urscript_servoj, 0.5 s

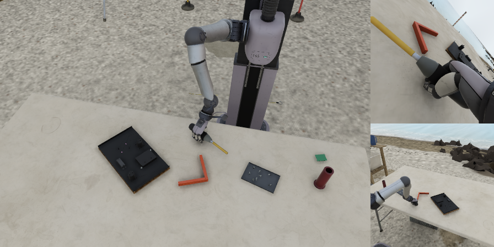R joints 117 31 15 109 35 39 -34, 507 -220 12, 6 11 -99, 86 -52 0, 0, tips 13 30 101, 17 44 106, 4 35 101, -11 40 102. Torso joints 743. Base. Camera 1356 -99 1125, -64 -15 -76, -21 98 -1
servoj([2.0393, 0.5466, 0.2666, 1.9023, 0.6050, 0.6876, -0.5983])
rq_move(255)
set_thumb([0.013, 0.030, 0.101])
set_index([0.017, 0.044, 0.106])
set_middle([0.004, 0.035, 0.101])
set_ring([-0.011, 0.040, 0.102])
set_torso([0.743])
set_base([0.000, 0.000, 0.0000])

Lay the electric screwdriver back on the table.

servoj([2.0402, 0.5477, 0.2660, 1.9029, 0.6058, 0.6852, -0.5992])
rq_move(197)
set_thumb([0.012, 0.020, 0.104])
set_index([0.018, 0.055, 0.103])
set_middle([0.003, 0.051, 0.104])
set_ring([-0.012, 0.057, 0.103])
set_base([0.000, 0.000, 0.0001])
